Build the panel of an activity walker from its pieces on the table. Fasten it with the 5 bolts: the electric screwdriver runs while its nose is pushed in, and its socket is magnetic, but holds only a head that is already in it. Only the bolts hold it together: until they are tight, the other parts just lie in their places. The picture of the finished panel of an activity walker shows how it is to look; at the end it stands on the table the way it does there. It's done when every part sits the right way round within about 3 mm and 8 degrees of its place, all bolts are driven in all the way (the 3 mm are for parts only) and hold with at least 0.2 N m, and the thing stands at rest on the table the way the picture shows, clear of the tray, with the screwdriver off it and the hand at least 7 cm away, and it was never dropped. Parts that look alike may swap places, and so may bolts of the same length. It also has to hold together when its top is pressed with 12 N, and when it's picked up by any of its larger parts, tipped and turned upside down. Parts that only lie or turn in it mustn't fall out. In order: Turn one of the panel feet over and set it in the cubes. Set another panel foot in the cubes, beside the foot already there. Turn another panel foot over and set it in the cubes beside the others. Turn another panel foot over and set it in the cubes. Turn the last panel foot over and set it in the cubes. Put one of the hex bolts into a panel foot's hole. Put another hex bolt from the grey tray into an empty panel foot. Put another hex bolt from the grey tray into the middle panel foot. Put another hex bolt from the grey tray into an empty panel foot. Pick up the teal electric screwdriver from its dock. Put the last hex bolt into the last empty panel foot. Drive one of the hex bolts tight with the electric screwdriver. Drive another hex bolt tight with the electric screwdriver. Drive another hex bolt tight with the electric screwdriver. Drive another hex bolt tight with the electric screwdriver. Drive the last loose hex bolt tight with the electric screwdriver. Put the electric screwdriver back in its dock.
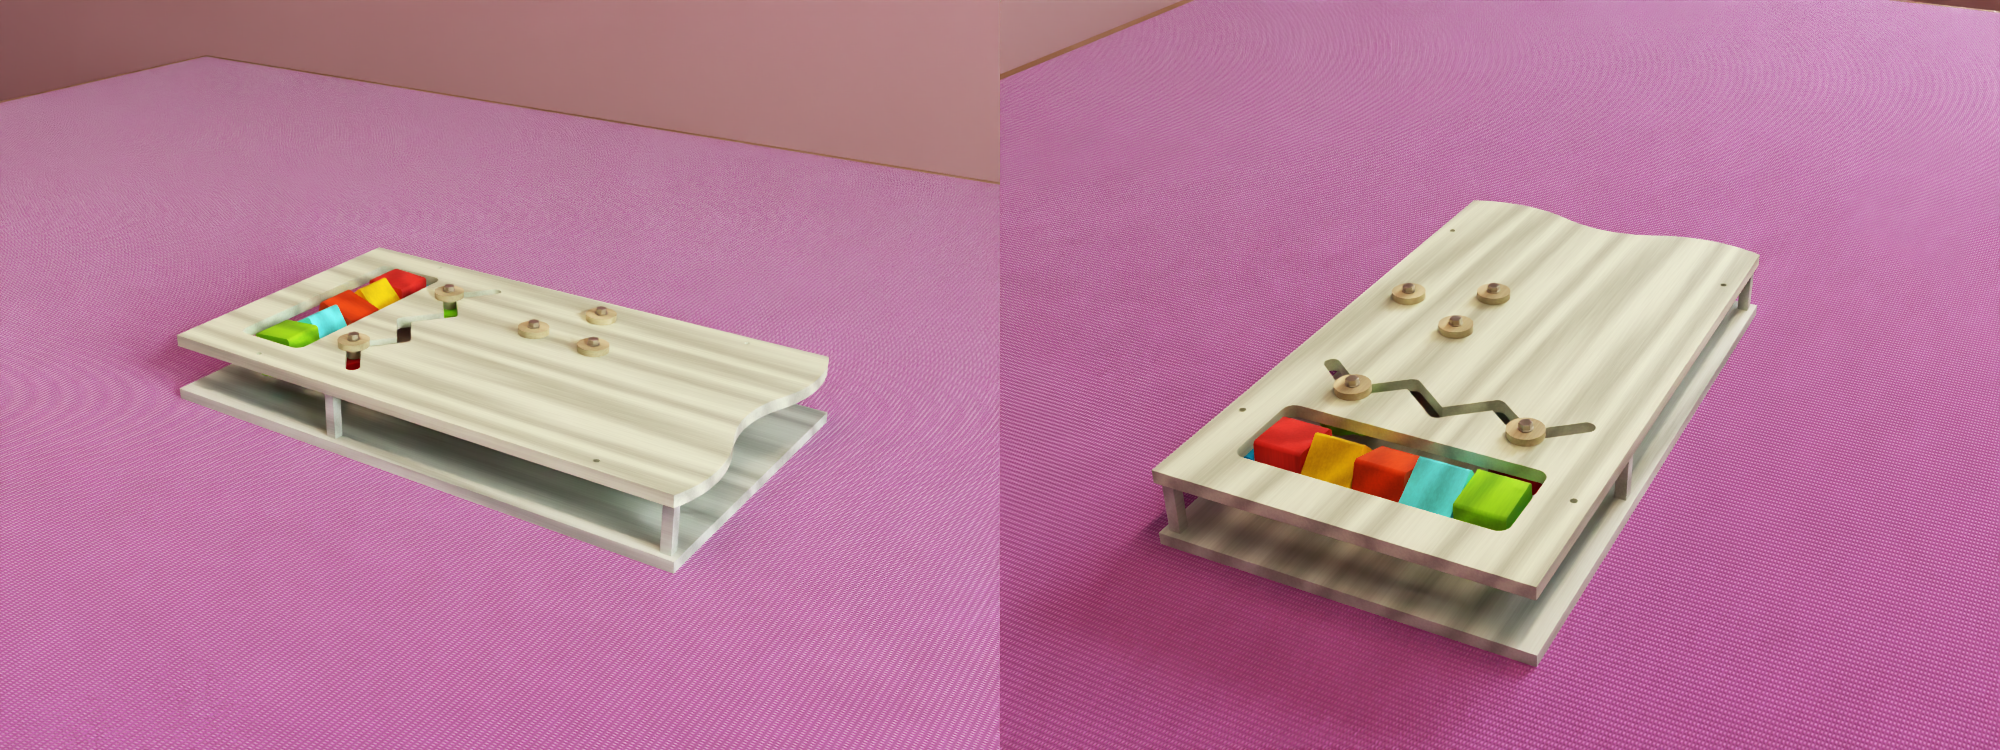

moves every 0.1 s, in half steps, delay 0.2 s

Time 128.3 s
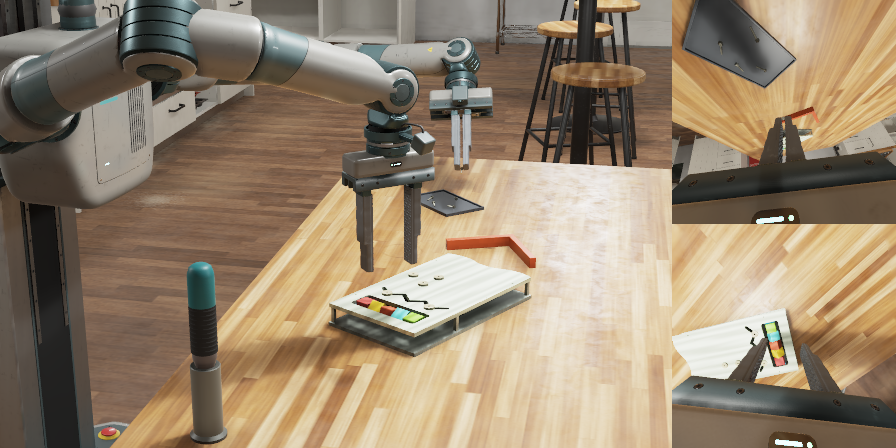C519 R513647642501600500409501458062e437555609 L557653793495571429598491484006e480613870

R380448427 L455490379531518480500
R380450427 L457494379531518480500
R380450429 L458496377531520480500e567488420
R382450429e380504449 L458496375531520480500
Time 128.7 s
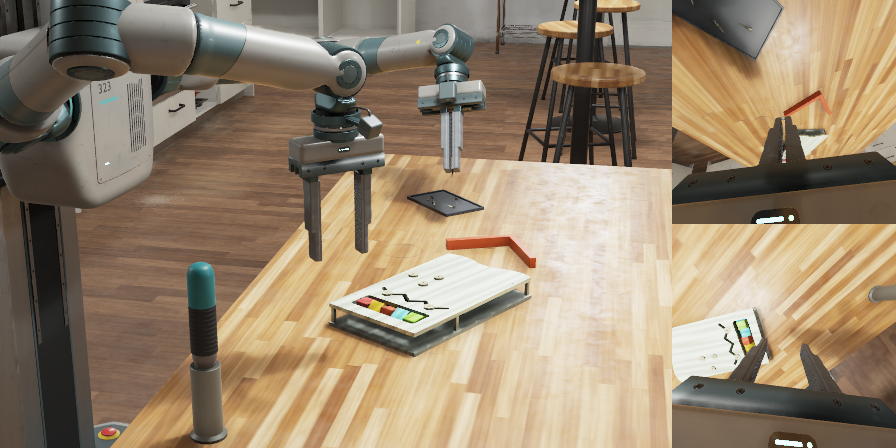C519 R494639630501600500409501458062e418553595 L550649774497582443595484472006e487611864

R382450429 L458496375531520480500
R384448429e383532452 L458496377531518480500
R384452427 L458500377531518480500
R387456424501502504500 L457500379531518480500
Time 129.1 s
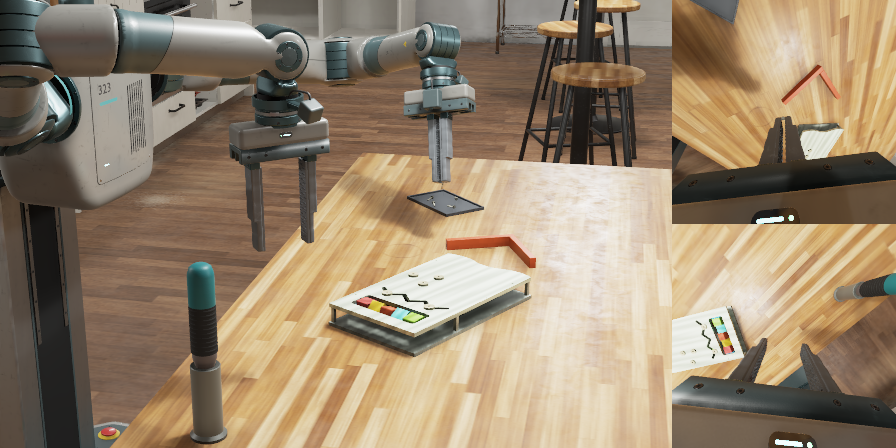C519 R475630619501600500409501458062e396553586 L544649753502591459588480458006e498609850

R392456419 L457500381531518480500
R406456410 L457498381531518480500
R423456395e421536486 L457500381531518480500
R452464392 L457500379531518480500
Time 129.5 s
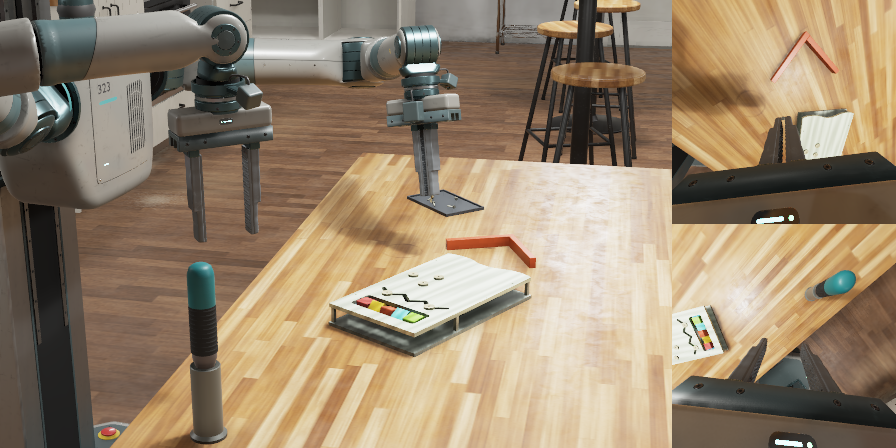C519 R457623606501600500409501458062e376561579 L537649733509596475581478445006e508606829

R483478401 L457500379531518480500
R504490429498500502500 L457498379531520480500e512446323
L459498381531518480500e497434322
R505496487 L457498381531520480500e483418321
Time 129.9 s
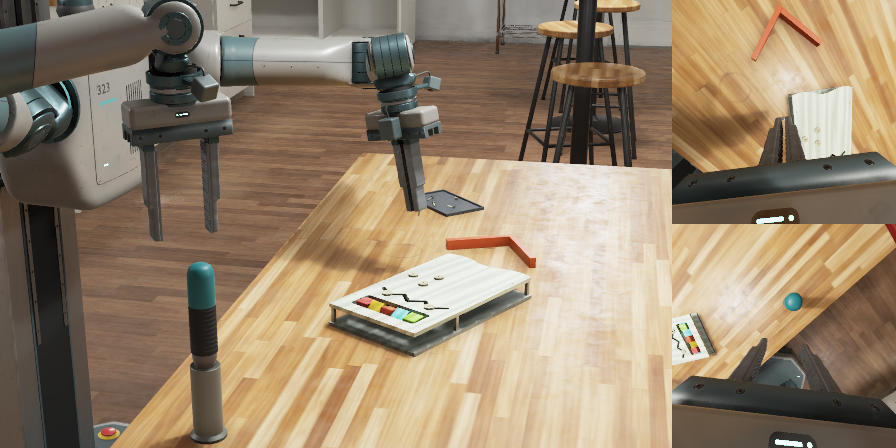C519 R447617590500600501409501458062e364567577 L529650713518598491572481434006e514601802

L455500381531518480500e468428318
L455504379529520479500e452428317
L455514381529518479500e439446318
L460534388524516480500
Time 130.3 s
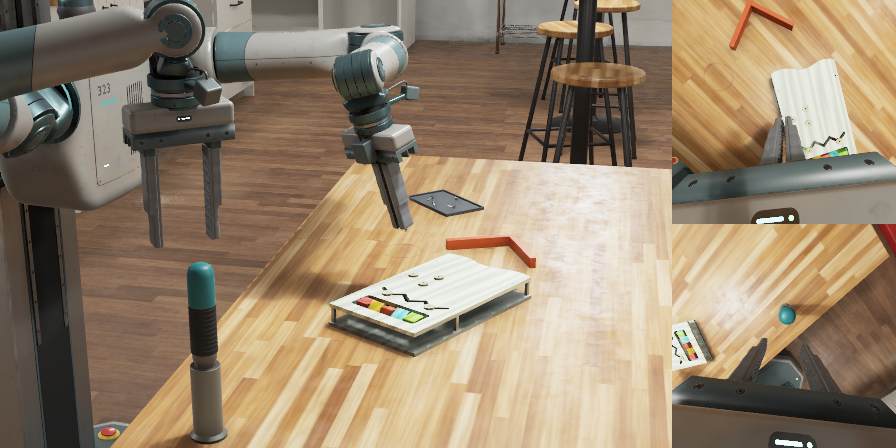C519 R448617584500600500409500458062e365567577 L523650692529595507562486423006e513589772

L467554401519512486500
L478570428512510490500
R499498504 L490570459
L497552485
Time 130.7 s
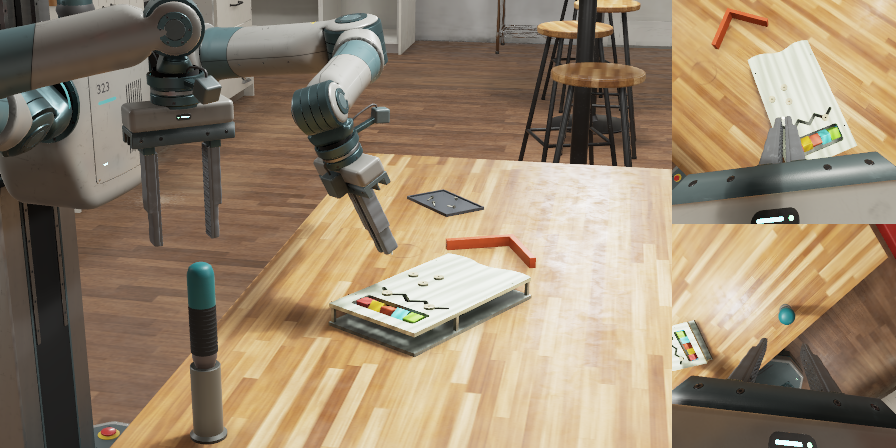C519 R448617584500600500409500458062e366566577 L516655673540590518554493416006e502583744

L498530498
hold
hold
hold
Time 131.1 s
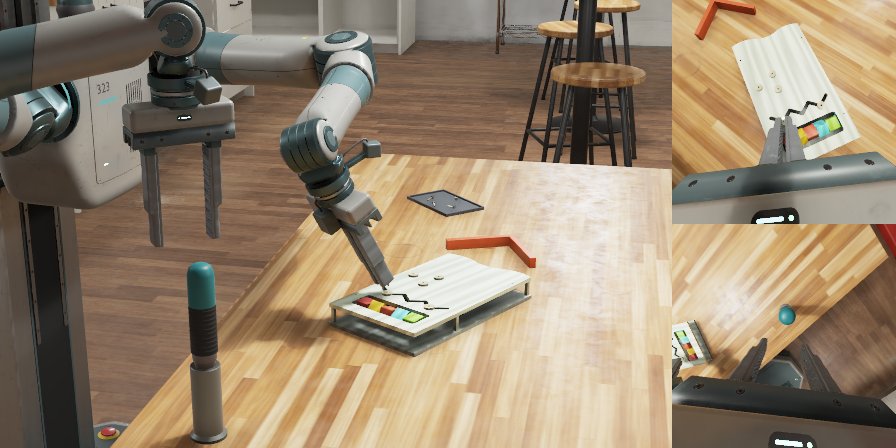C519 R448617584500600500409500458062e366566577 L515664668543588520552494415006e499589737

hold
hold
L499498504
hold
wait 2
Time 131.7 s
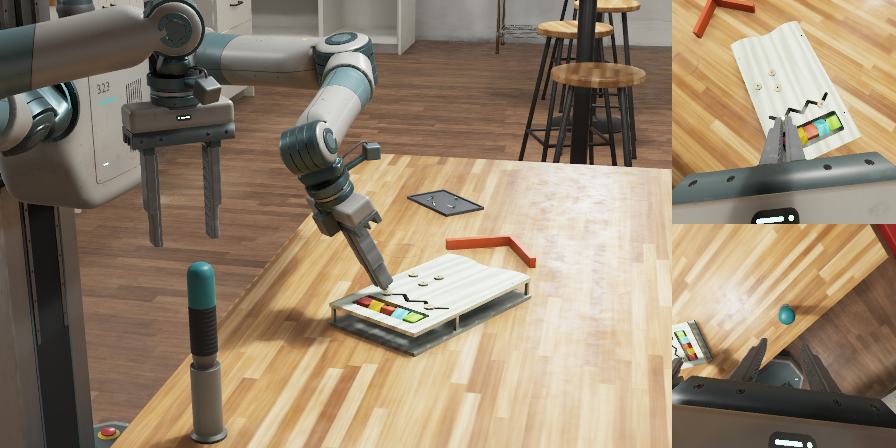C519 R448617584500600500409500458062e365566577 L514665667543588519552494415006e499589737

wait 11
L500500502500498500500
L498504500498498500500
L496506499
L494508499
L496508499
L500504500
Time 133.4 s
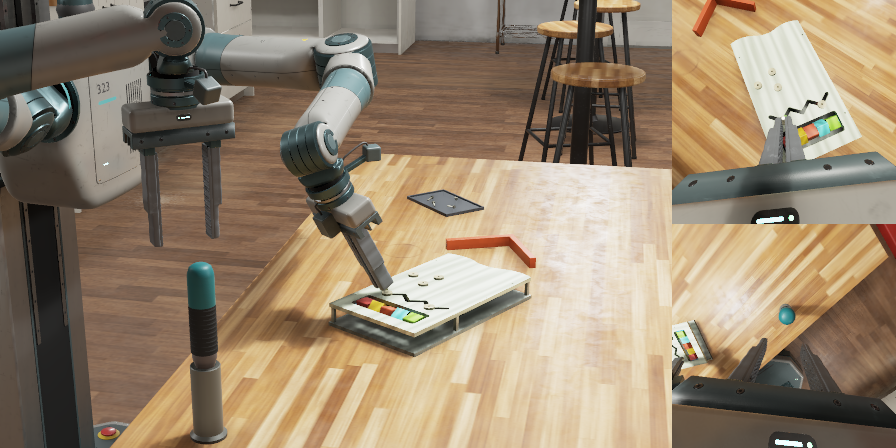C519 R448617584500600500409500458062e365566577 L514666667542588519552494415006e499590737

L502502502
L503500505
L501500506
L497500505
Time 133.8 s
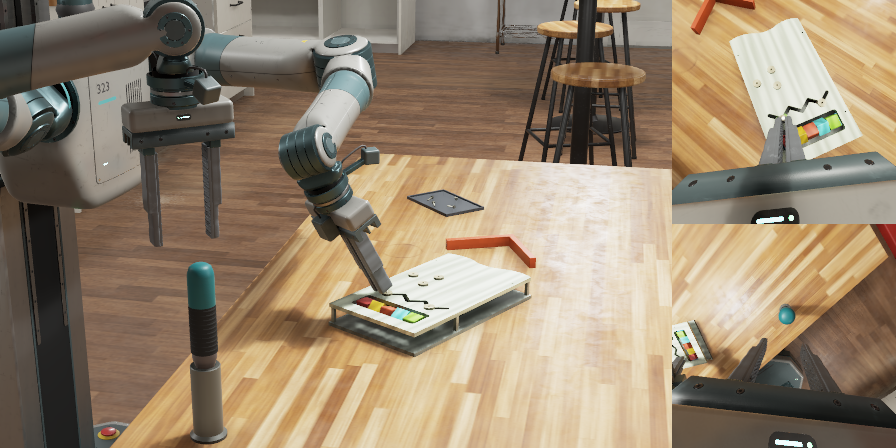C519 R448617584500600500409500458062e365566577 L514667667543588519552493415006e499591737

L495500503
L496500499
L498500498
L500500500
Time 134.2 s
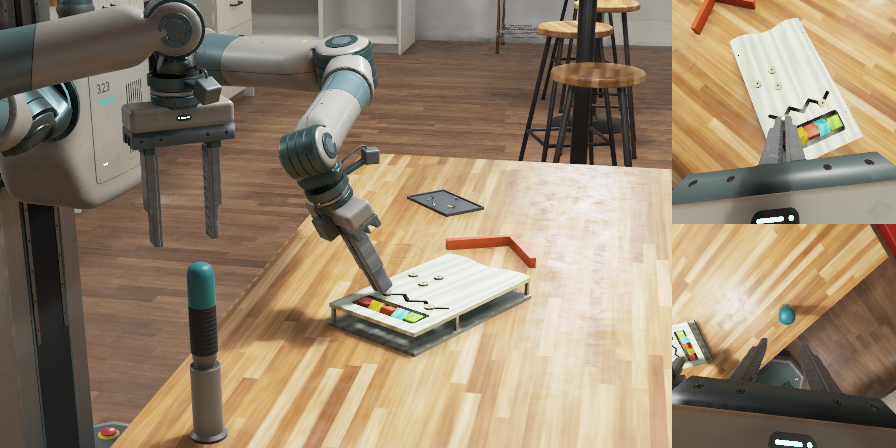C519 R448617584500600500409500458062e365566577 L514667667543588519552493415006e499591737

L502502500
hold
hold
hold
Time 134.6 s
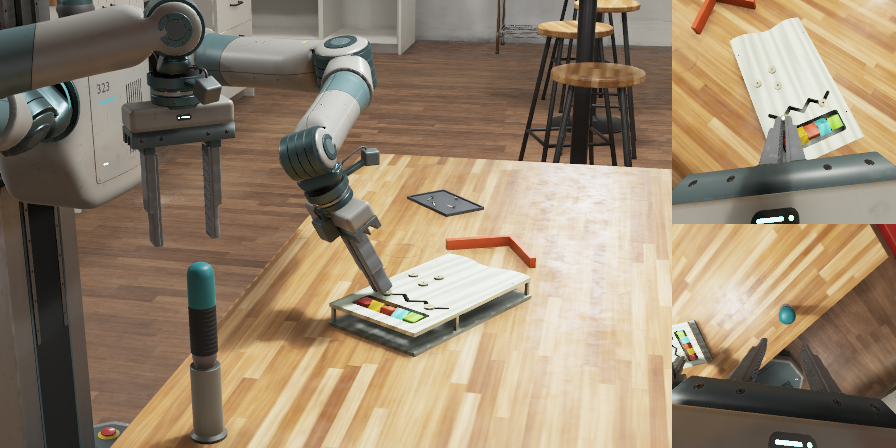C519 R448617584500600500409500458062e366566577 L514667667543588520553494415006e499591736

hold
hold
hold
hold
hold
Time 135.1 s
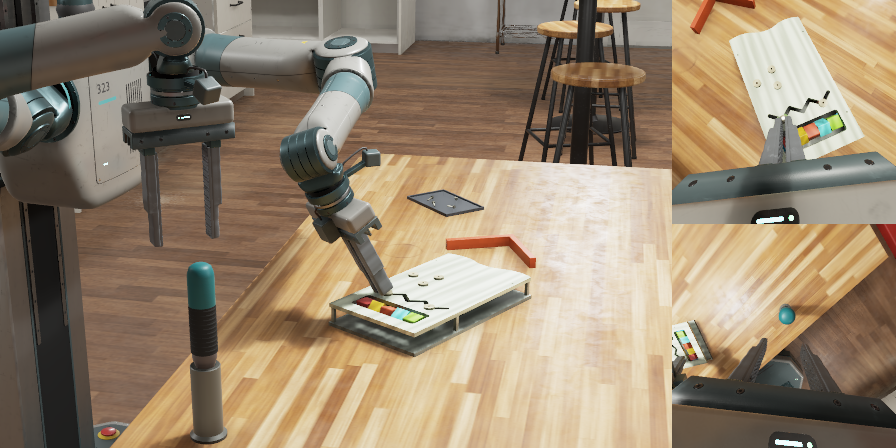C519 R448617584500600500409500458062e365566577 L514667667542588520553494415006e499591736

hold
hold
hold
hold
hold
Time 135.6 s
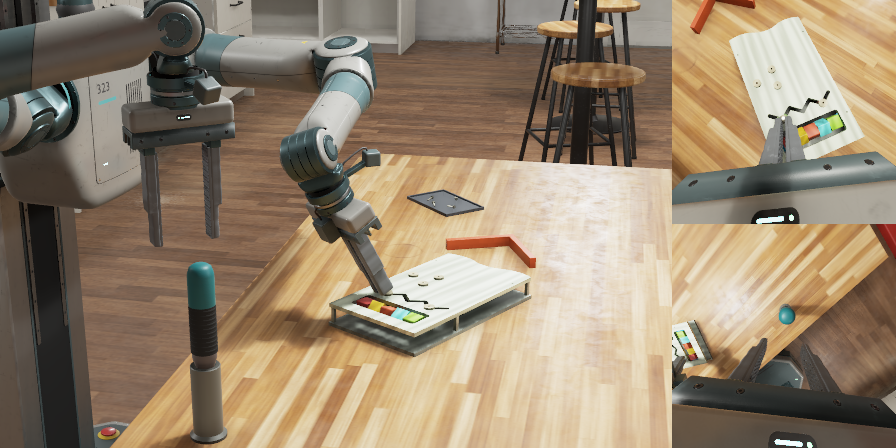C519 R448617584500600500409500458062e365566577 L514667667542588520553494415006e499591736

hold
hold
hold
hold
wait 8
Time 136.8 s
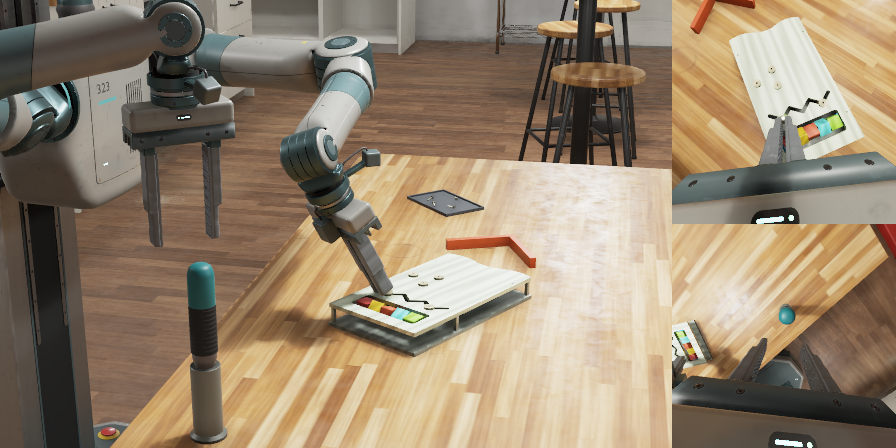C519 R448617584500600500409500458062e365566577 L514667667542588520553494415006e499591736

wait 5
L498498502
L496500501
L496502501
L498502502
L500502502
hold
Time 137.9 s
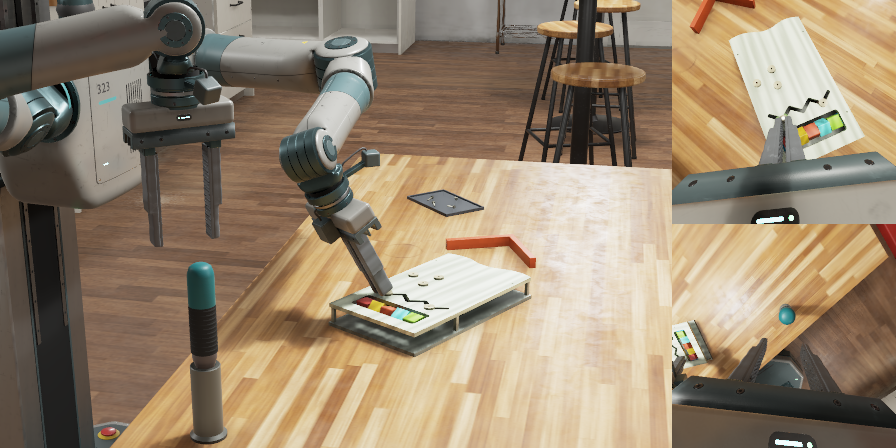C519 R448617584500600500409500458062e365566577 L514668667543588520552493415006e499591737

L500502502
L500500502500500500514
L500500502500500500507
hold
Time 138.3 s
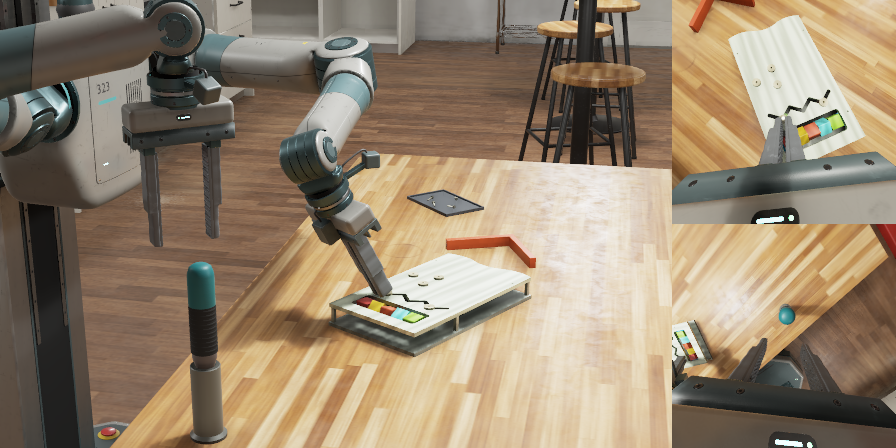C519 R448617584500600500409500458062e365566577 L514668667542588519552493415006e499592737

hold
L499490504
L499466506498500500500
L502440521498500502500
